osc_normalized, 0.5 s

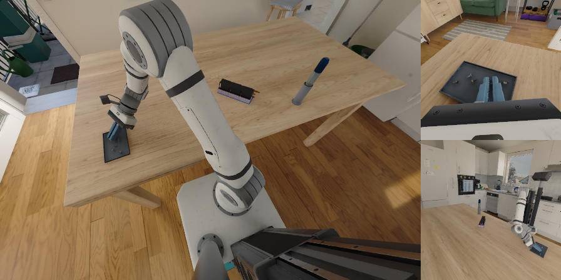R 433 399 781, -39 73 -56, 88 48 2, 6. Base. Camera -13 126 1294, 48 -18 -86, -35 -94 0

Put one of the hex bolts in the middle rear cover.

[0.019, -0.219, 0.120, -0.110, -0.070, 0.012, 0.90, 0.000, 0.000, 0.000]
